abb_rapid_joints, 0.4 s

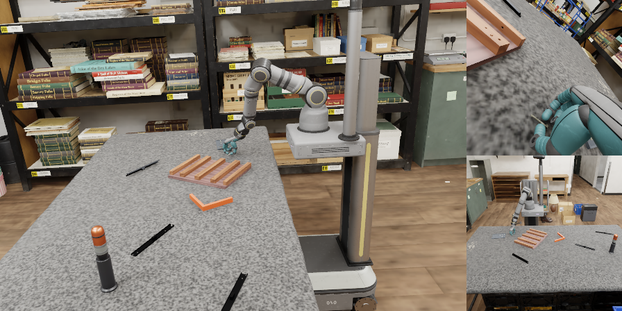R joints -4 56 -30 117 -27 -29 58, 462 -172 -1, 6 9 -99, 84 -54 0, 3, tips 15 28 90, 15 50 92, 6 37 63. Torso joints 572. Base. Camera 408 1757 743, 2 -93 -36, -100 0 -6
MoveAbsJ [-4.2,55.8,-29.9,116.7,-27.0,-29.0,57.7], vmax, fine, tool0;
g_MoveTo 2.8;
Set_thumb [14.9,28.3,90.3];
Set_index [15.0,50.4,91.5];
Set_middle [5.7,37.0,62.5];
Set_torso [572.2];
Set_base [0.0,0.0,0.0];

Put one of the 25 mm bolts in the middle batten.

MoveAbsJ [-4.2,56.2,-29.8,116.6,-26.5,-29.3,57.5], vmax, fine, tool0;
g_MoveTo 2.5;
Set_thumb [14.0,28.4,90.9];
Set_index [14.9,50.4,91.4];
Set_middle [5.6,37.0,62.7];
Set_base [0.0,-0.2,0.0];
